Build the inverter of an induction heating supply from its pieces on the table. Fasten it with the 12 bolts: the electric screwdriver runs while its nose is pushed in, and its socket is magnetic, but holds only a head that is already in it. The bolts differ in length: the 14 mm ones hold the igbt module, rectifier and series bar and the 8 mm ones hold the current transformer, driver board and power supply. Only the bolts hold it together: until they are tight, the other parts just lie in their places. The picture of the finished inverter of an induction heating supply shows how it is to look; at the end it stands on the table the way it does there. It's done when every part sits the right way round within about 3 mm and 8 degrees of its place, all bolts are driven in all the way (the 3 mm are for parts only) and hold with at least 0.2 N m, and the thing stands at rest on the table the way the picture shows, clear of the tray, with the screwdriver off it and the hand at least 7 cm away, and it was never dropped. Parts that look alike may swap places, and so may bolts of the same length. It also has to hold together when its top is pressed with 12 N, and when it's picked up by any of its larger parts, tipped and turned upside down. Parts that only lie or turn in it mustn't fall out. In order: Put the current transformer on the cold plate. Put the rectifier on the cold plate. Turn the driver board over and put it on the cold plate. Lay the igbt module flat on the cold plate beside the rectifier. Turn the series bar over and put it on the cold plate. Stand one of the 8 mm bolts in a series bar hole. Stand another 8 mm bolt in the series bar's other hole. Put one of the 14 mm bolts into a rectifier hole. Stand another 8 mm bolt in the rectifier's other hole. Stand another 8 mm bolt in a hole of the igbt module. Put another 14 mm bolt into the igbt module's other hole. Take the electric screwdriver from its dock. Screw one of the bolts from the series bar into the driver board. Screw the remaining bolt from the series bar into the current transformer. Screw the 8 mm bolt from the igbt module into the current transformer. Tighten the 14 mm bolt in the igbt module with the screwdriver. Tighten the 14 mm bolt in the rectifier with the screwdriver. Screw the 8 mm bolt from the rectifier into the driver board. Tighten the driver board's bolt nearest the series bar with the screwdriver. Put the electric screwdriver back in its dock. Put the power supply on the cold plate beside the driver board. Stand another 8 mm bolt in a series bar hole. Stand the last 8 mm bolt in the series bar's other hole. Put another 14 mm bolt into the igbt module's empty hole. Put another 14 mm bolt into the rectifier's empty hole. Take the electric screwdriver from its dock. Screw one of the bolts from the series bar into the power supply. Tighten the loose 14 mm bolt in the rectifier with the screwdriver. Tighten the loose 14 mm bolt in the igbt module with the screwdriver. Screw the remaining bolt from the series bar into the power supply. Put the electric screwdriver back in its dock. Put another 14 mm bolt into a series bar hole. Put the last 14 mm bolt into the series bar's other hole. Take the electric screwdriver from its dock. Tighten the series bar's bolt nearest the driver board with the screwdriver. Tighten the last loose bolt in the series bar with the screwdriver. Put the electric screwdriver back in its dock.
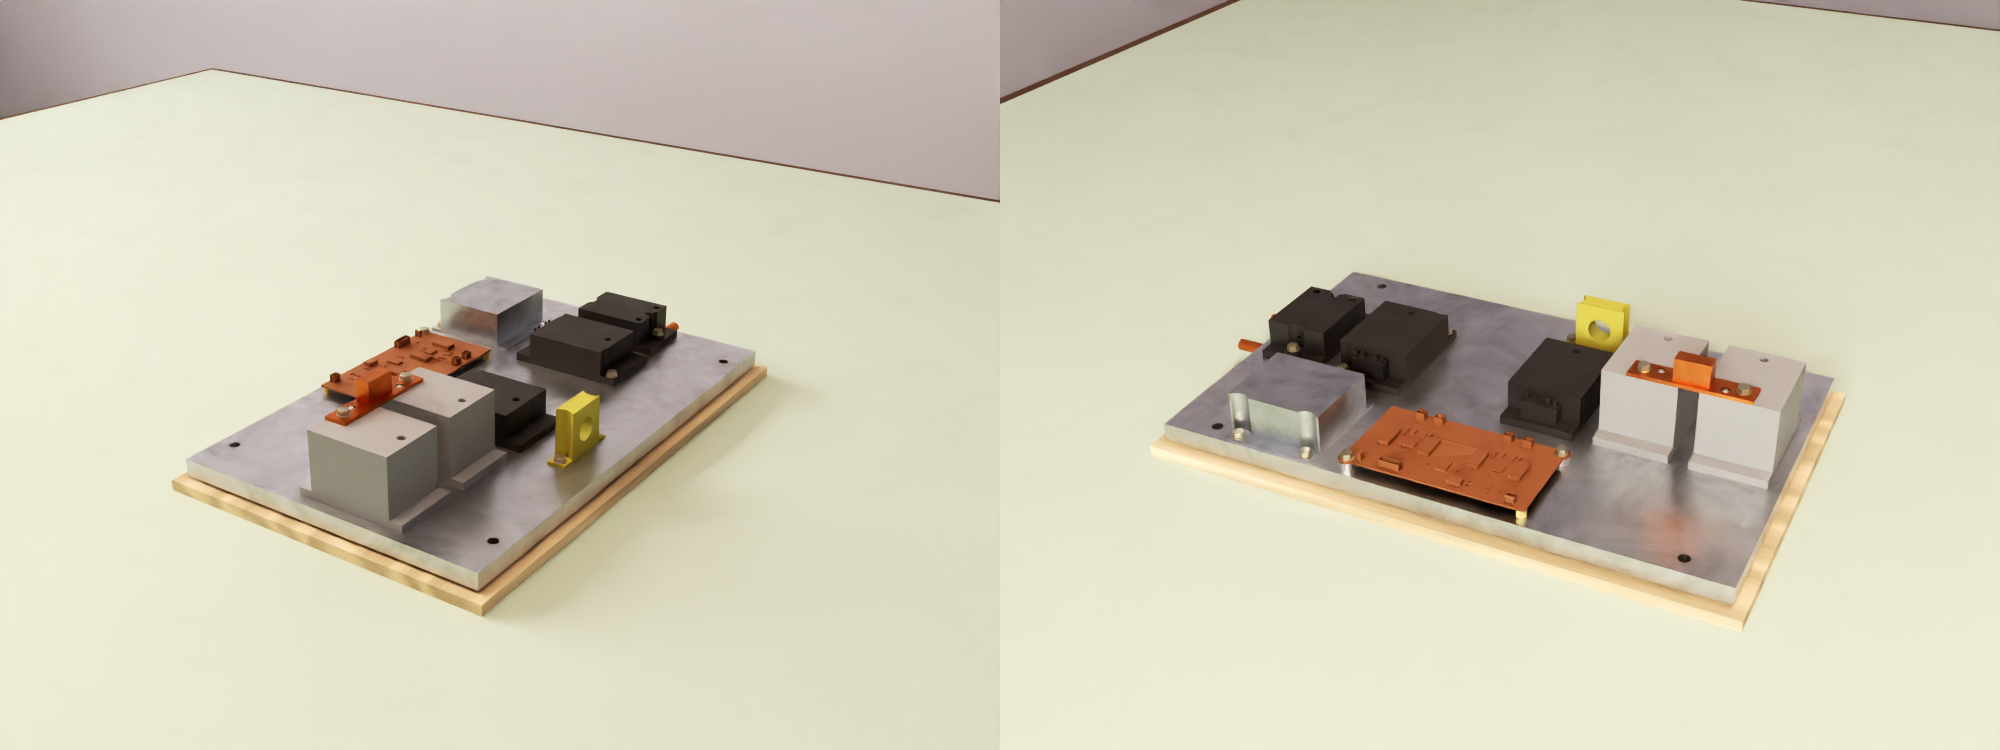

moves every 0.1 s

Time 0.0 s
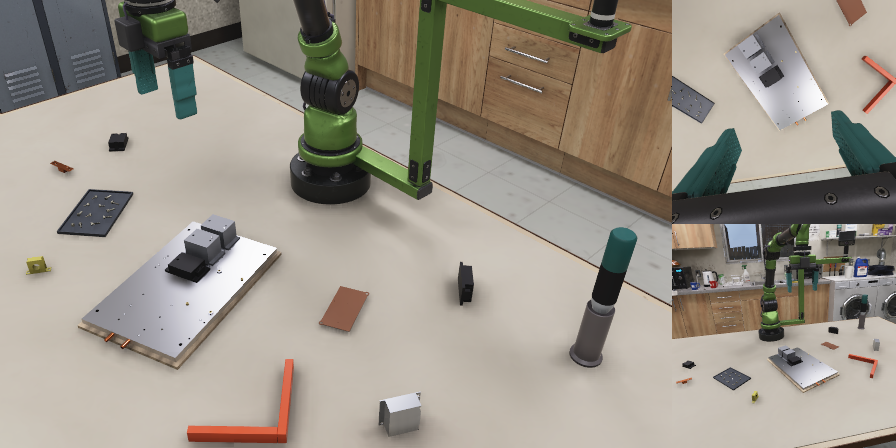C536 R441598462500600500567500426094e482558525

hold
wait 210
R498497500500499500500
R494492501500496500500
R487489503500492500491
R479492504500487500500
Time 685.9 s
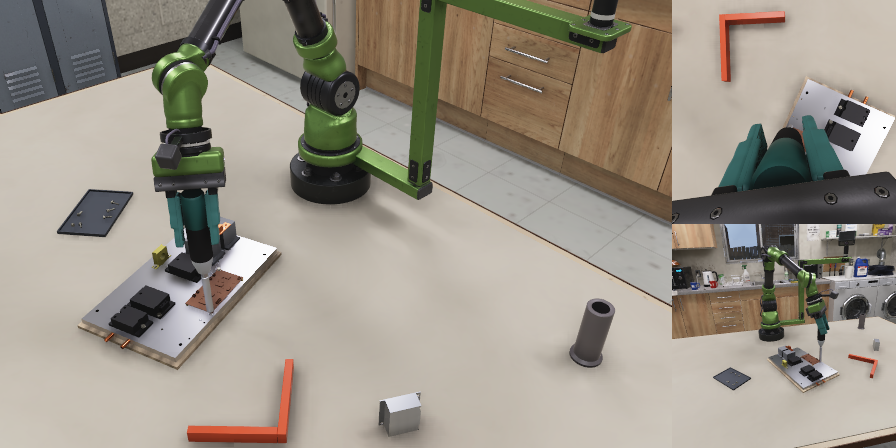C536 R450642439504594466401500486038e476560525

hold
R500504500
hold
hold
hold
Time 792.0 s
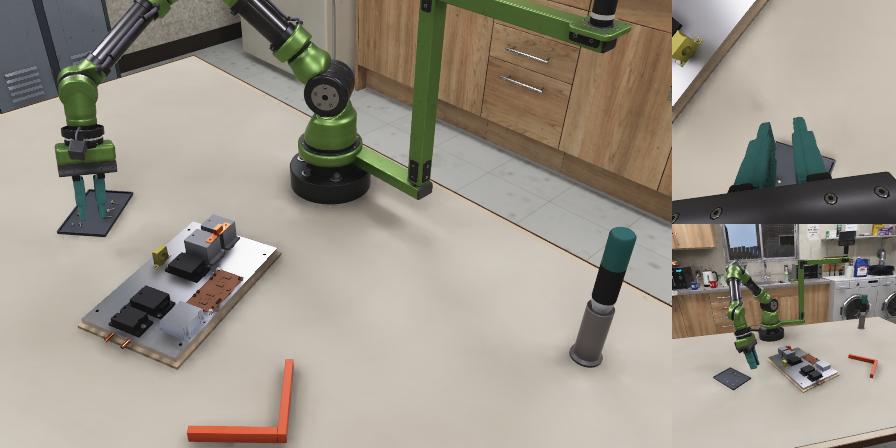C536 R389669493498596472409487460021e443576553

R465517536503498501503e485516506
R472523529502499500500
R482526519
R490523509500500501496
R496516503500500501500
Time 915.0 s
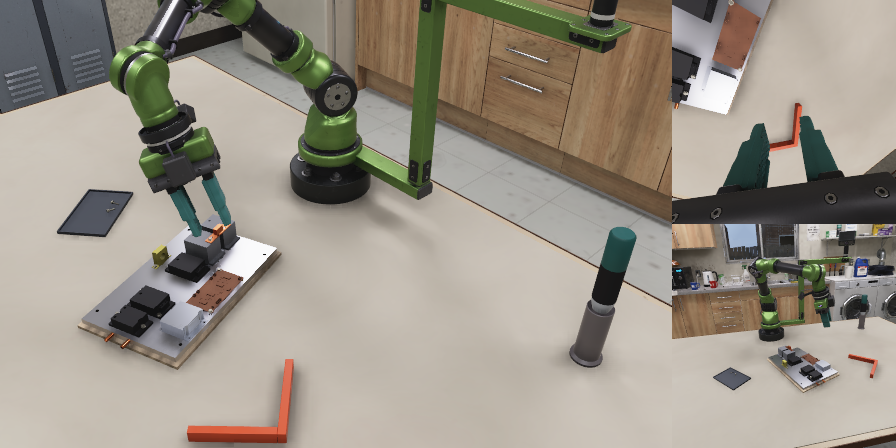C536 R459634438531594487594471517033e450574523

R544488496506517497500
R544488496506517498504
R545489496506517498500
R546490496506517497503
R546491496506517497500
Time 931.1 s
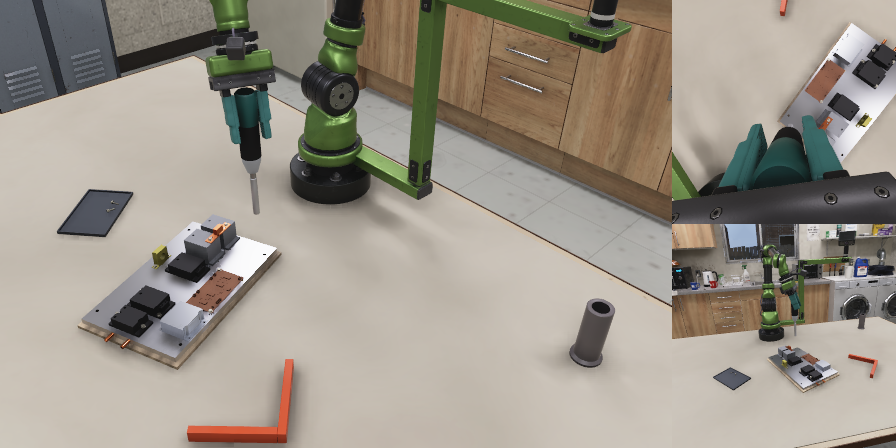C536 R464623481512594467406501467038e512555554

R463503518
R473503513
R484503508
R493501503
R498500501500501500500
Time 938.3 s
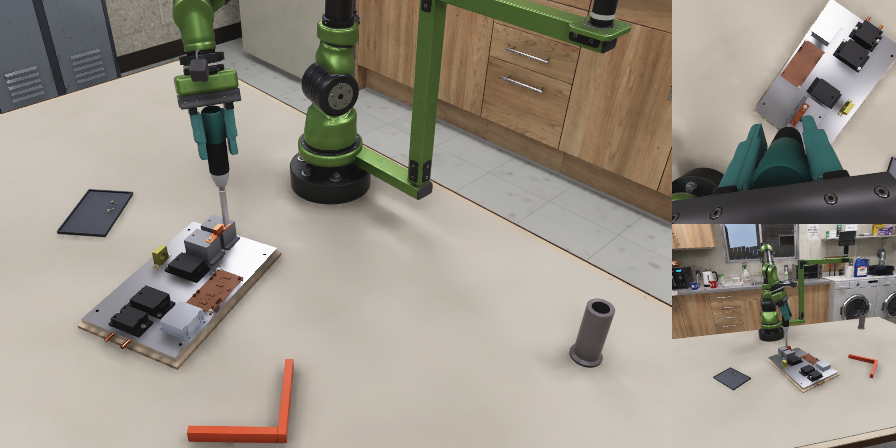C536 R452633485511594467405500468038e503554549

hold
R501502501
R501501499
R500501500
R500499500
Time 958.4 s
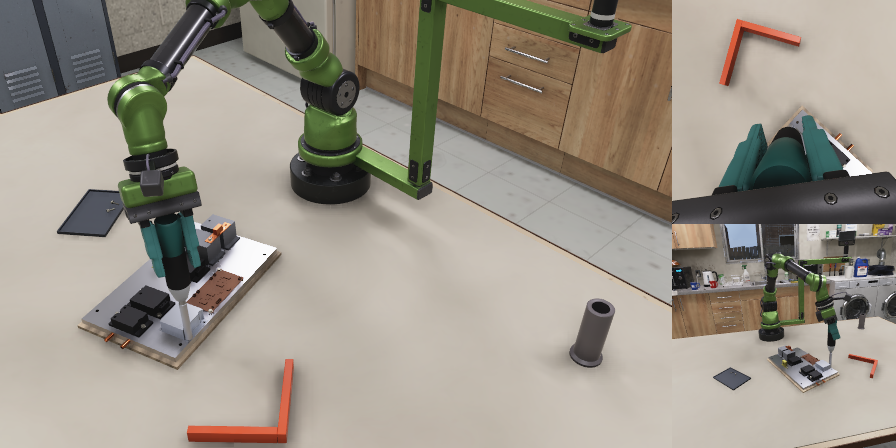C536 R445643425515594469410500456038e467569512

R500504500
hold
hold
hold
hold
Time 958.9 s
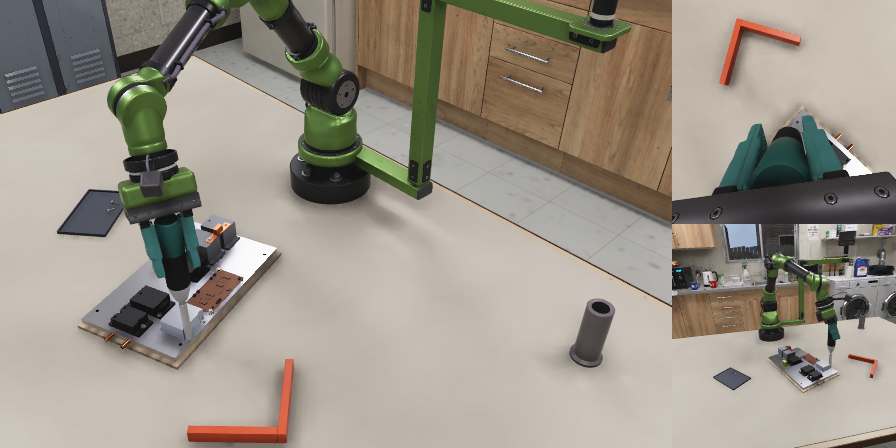C536 R445644425515594469410500456038e467569512

hold
R500504500
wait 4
R500502500
R500500500
R500500500
R500500500
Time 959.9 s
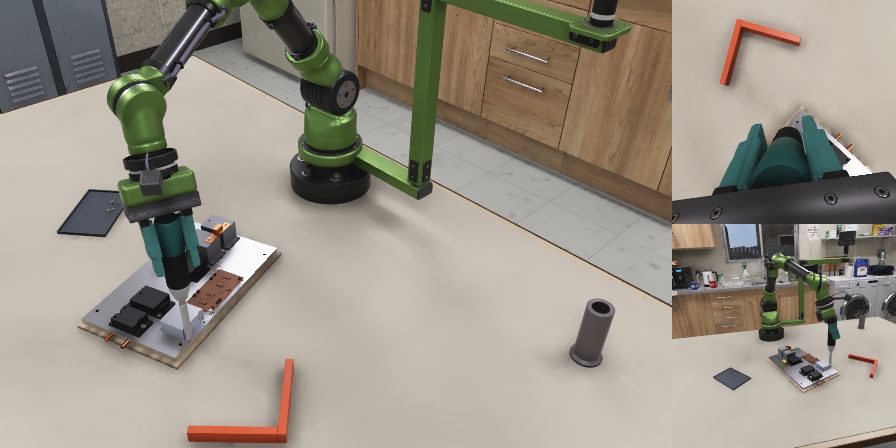C536 R445643425515594469410500456038e467569512

R500500500
hold
hold
hold
hold
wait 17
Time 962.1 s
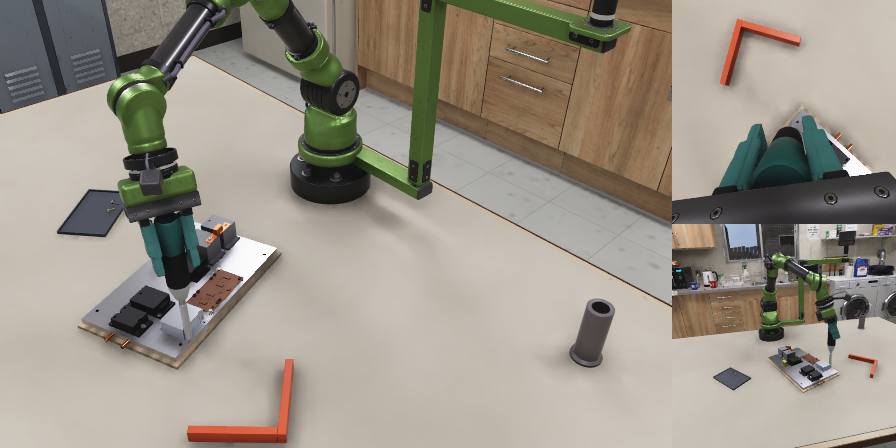C536 R445643425515594469410500456038e467569512

hold
hold
hold
hold
hold
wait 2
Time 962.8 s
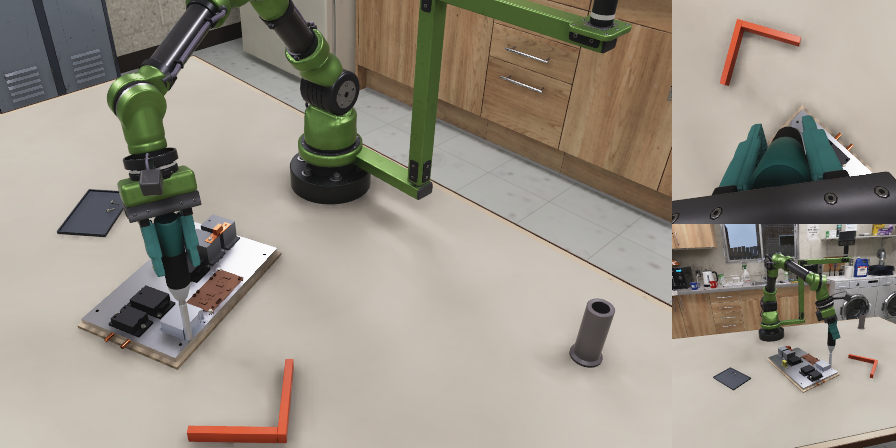C536 R445643425515594469410500456038e467569512

hold
hold
hold
hold
hold
hold
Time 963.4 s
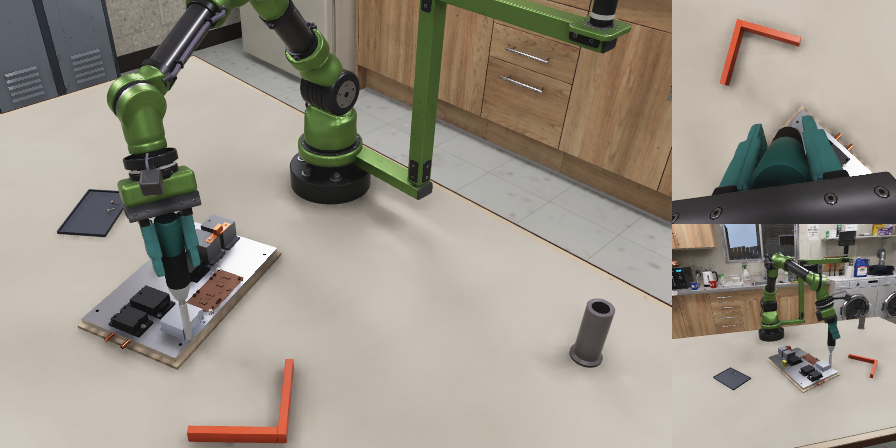C536 R445643425515594469410500456038e467569512

hold
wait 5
R500500500
R500497500
R500493500
R500488500
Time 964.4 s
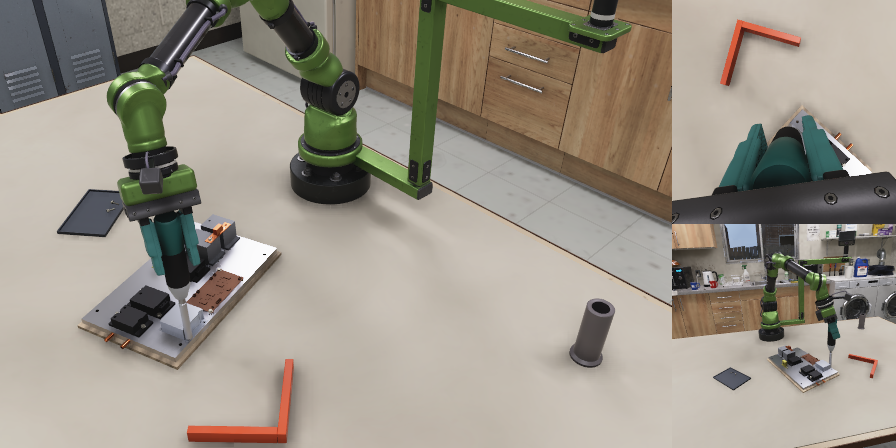C536 R445642425515594469410500457038e467569512

R500485500
R500483500
R498479501
R484482507500502500500
R468489513500504500500
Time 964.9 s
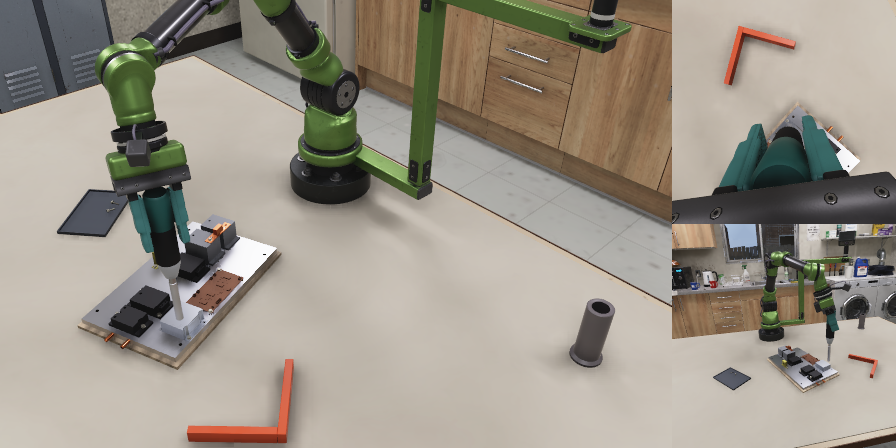C536 R441633427514594469409500458038e468567513

R457495517500505500500
R454497518500505500500
R457498518500505500500
R462498516500504500500
R471499513500503501500e487506505
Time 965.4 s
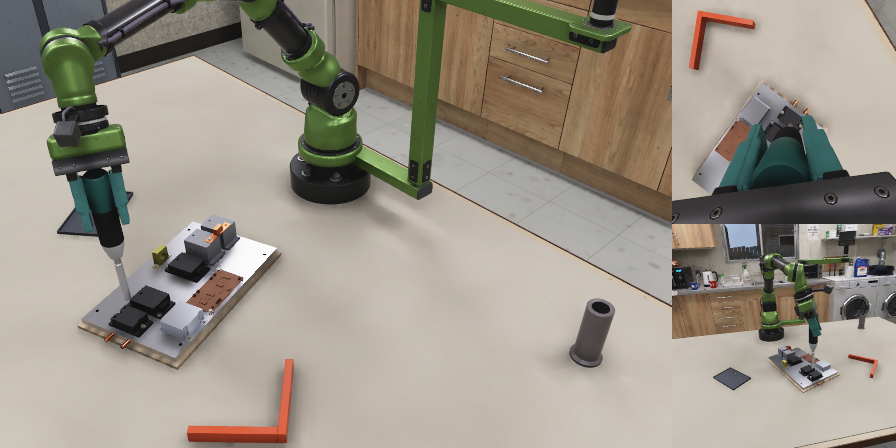C536 R419632436512594468406500466038e460570515

R480499509500503501500
R490499504
hold
hold
R500499500
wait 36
R500502498
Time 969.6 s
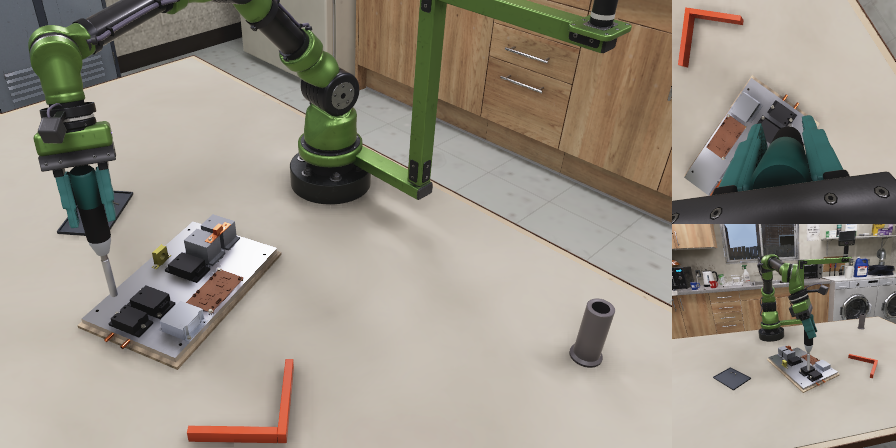C536 R415632438511594467405500468038e458571516

R499507495
R499511494
R499511496
R500509498
R500508500
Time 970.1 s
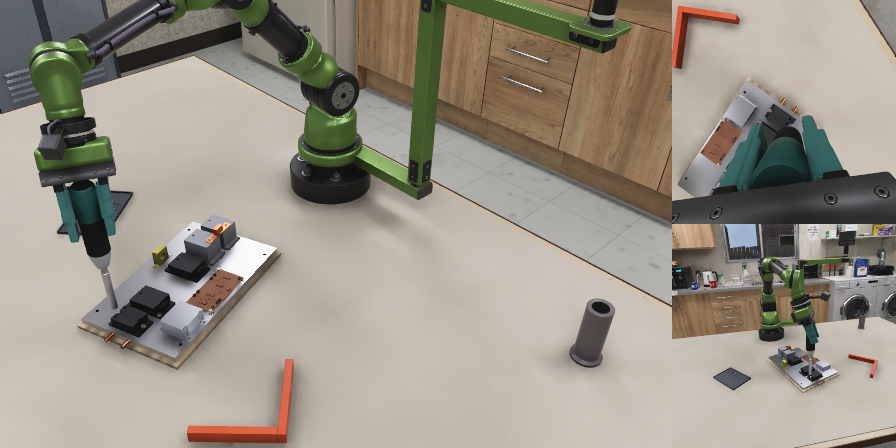C536 R414637436511594467405500468038e456573515

R500505500
hold
hold
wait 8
R500500500
hold
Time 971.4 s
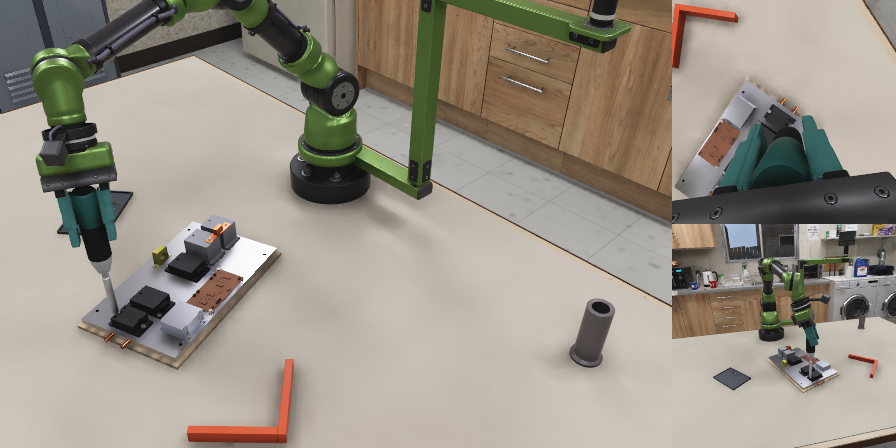C536 R414639436511594467405500468038e456573515

R501500500
R501500500
R501501500
hold
R500501501
hold
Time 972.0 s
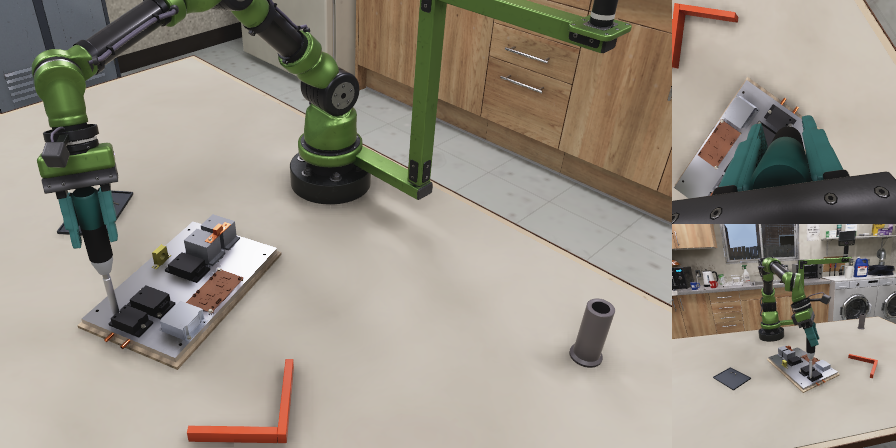C536 R415639436510594467405499468038e456573515

hold
R500502501
R500503501
R500504501
R500504501
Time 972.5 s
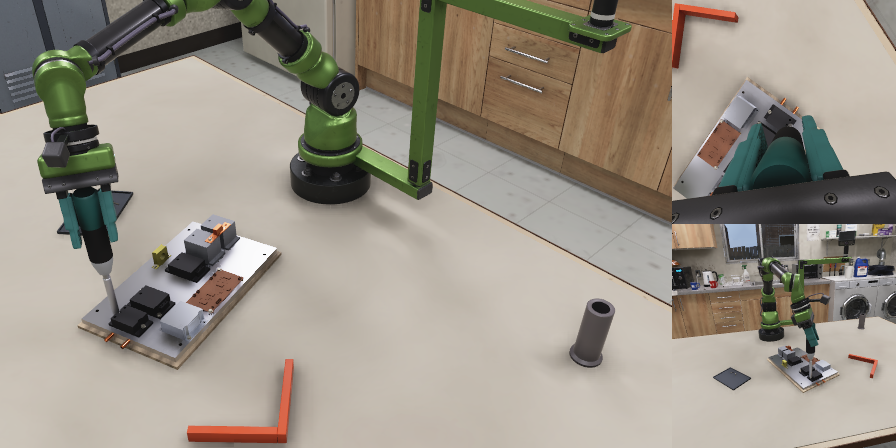C536 R415640436511594467405499468038e456573515

R500505501
R500505500
hold
R500504500
R500505500
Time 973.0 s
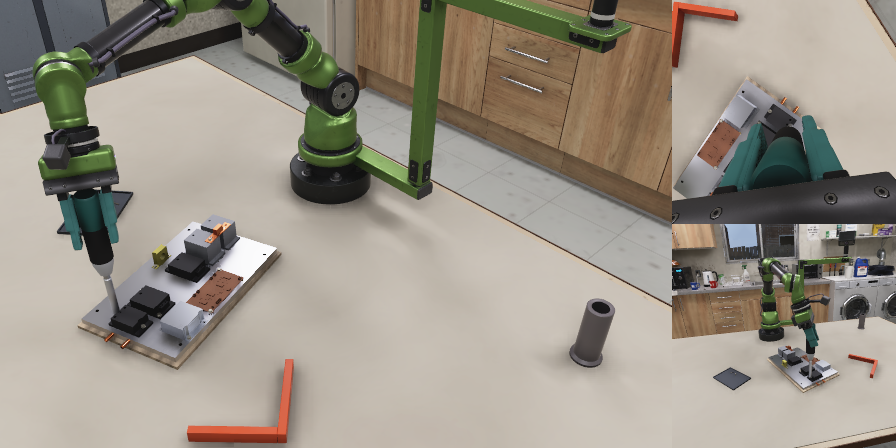C536 R415640436511594467405500468038e456573515

hold
hold
hold
R499503500
hold
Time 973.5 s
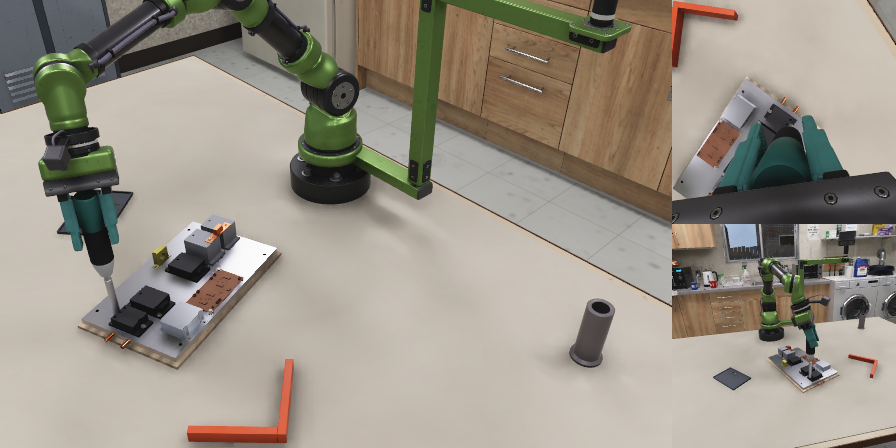C536 R415641436511594467405500468038e456573515

R500504500
hold
hold
hold
hold
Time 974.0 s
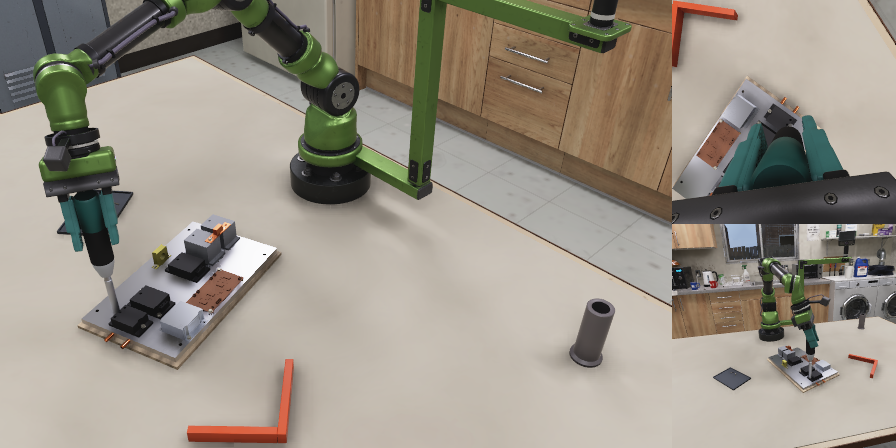C536 R415641436511594467405500468038e456573515

hold
hold
R499504500
hold
hold
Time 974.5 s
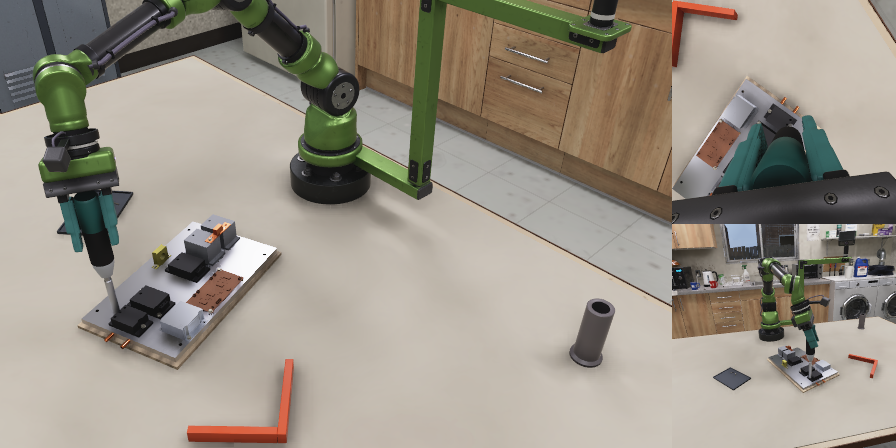C536 R415641436511594467405500468038e456574515

hold
hold
R500504500
hold
hold
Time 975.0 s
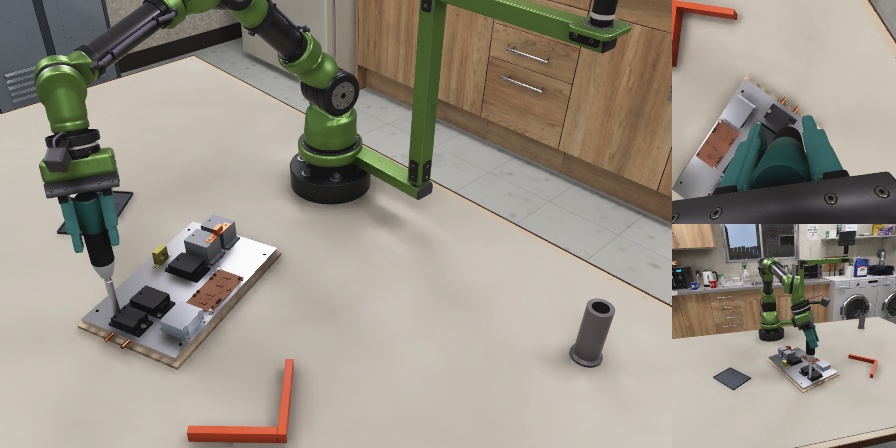C536 R415641436511594467405500468038e456573515

hold
hold
hold
R500504500
hold
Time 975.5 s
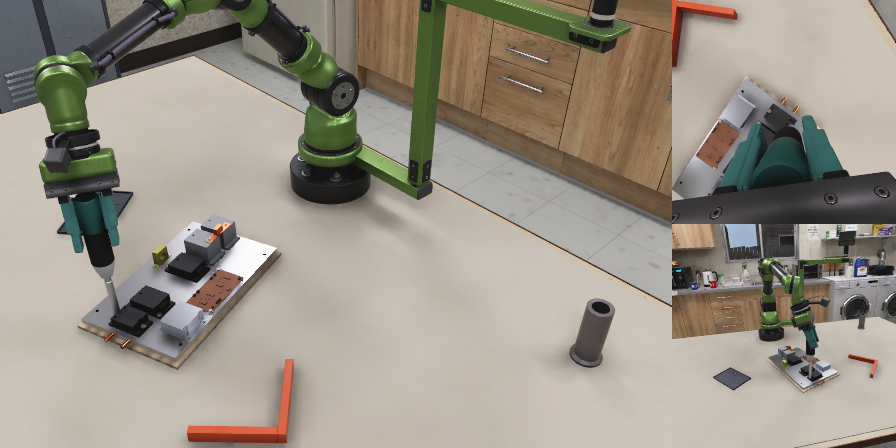C536 R415642436511594467405500468038e456573515

hold
hold
hold
hold
R499504499
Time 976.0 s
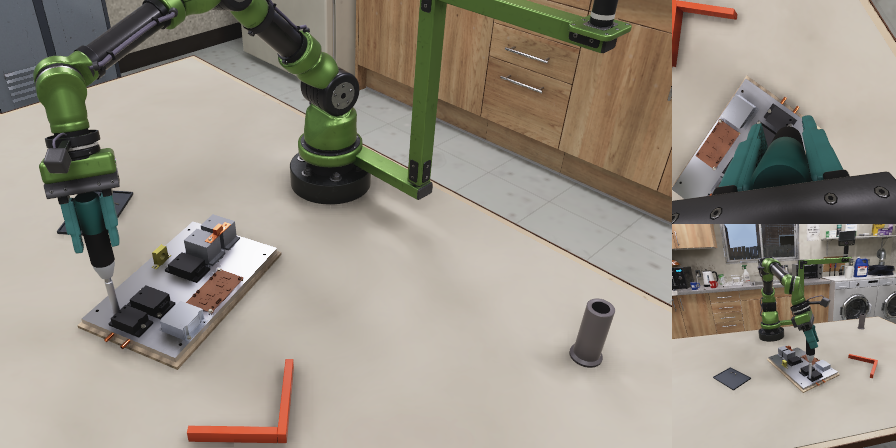C536 R415642436511594467405500468038e456574515

R500504499
hold
R500503500
hold
hold
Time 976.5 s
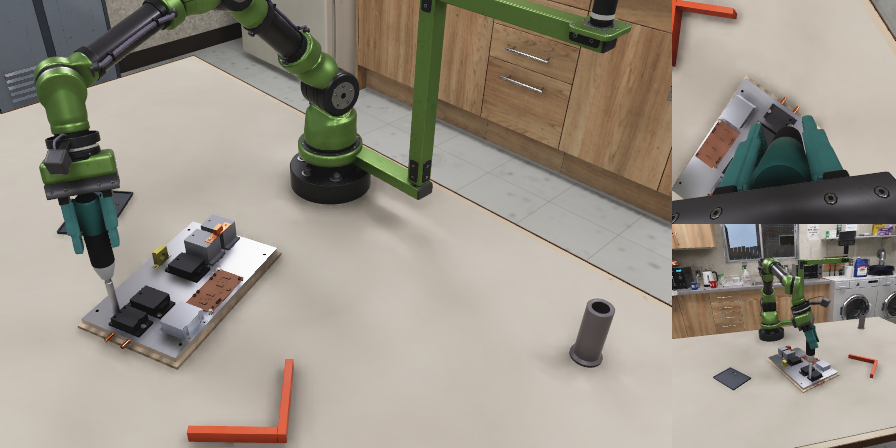C536 R415642436511594467405500468038e456574514

hold
R500504500
hold
hold
hold
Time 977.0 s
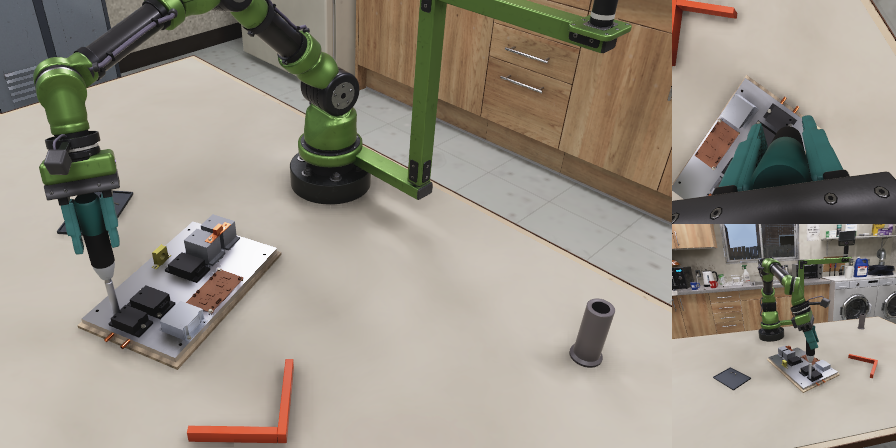C536 R415642436511594467405500468038e456574514

hold
hold
hold
hold
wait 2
R500501500
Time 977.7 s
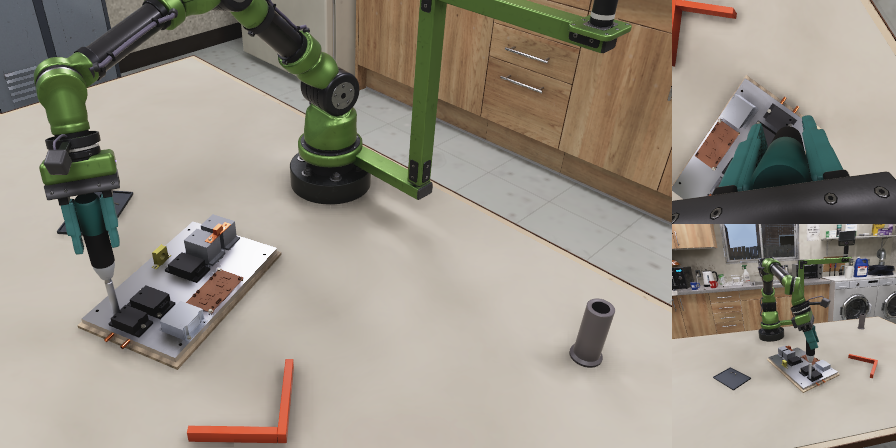C536 R415642436511594468405500468038e456574514

R500499500
R500499500
R500499499
hold
hold
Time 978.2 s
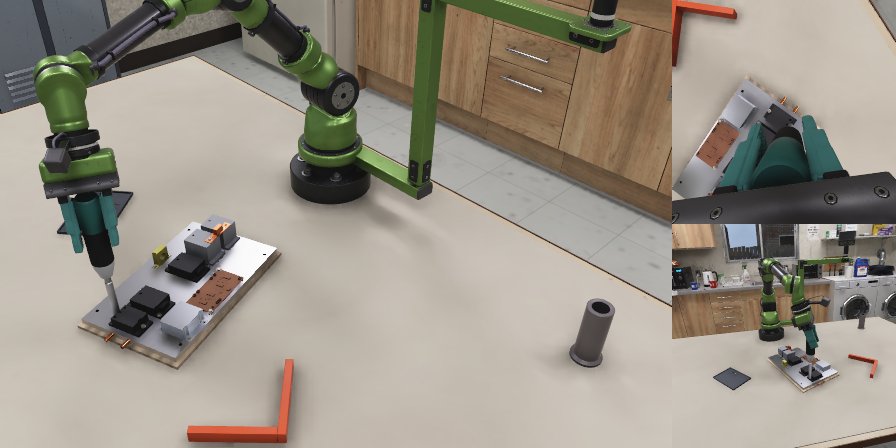C536 R415641436511594468405500468038e456574514

R500500500
hold
hold
hold
hold
